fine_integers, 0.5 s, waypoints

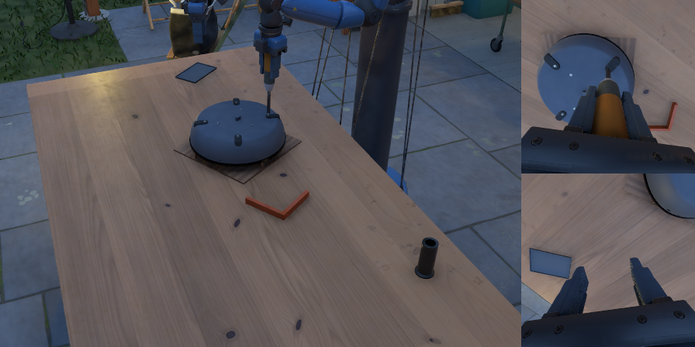R 481 -302 1021, 1 0 -100, 73 68 1, 60. L 486 54 1020, 0 -3 -100, -3 100 -3, 34. Base. Camera 1604 1295 1855, -53 -61 -59, -75 66 -1
48122,-30211,102141,12474,28735,39,5980,48633,5367,101994,-479,31373,-459,3384,0,0,0

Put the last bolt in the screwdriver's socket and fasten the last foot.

48128,-30144,102162,12472,28733,29,5980,48206,5800,101659,-495,31528,50,2209,5,4,2
